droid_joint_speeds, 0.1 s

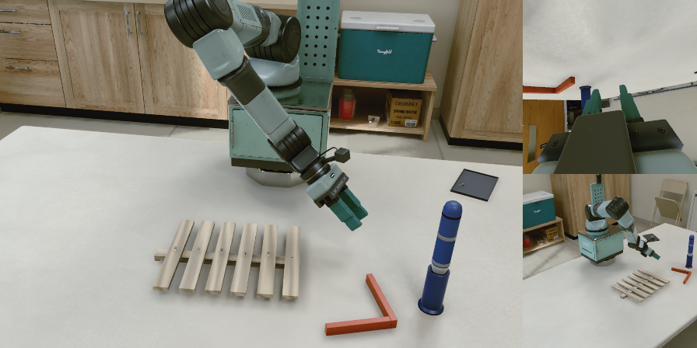R joints 19 67 35 136 -29 -32 128, 330 211 78, 22 72 -66, -95 30 0, 35. Camera 1276 149 682, -87 -14 -47, -16 99 1

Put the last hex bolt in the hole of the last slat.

[-0.93, -0.32, -0.06, -0.04, 0.74, 0.22, 0.03, 0.63]
